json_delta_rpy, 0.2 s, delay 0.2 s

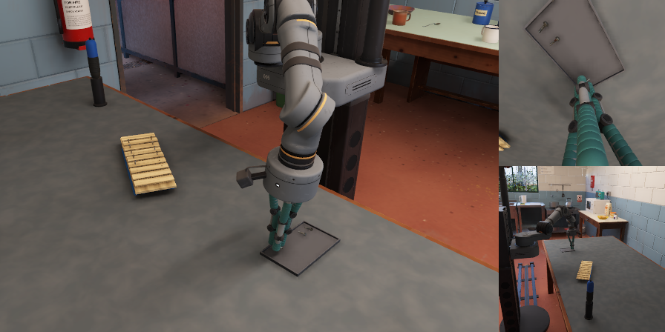R 523 352 30, 2 -15 -99, -16 98 -15, 5. Base. Camera 1083 824 612, -62 -61 -49, -71 71 1

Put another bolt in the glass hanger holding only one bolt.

{"arm": {"position": {"x": -1.8, "y": -34.3, "z": 5.8}, "rotation": {"roll": -6.1, "pitch": -1.4, "yaw": 4.5}, "grip": 0.00}}
